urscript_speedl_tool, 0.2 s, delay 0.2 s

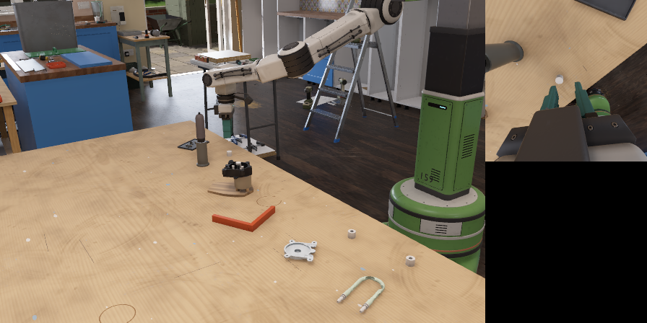R -78 561 1773, 0 100 0, 9 0 100, 34. Base. Camera 645, -1 36 93, 100 4 0

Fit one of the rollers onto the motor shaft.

speedl(in_tool([-0.007, -0.023, 0.110, 0.00, 0.00, 0.00]), a=5)
rq_move(162)
set_base([0.000, 0.000, 0.00])
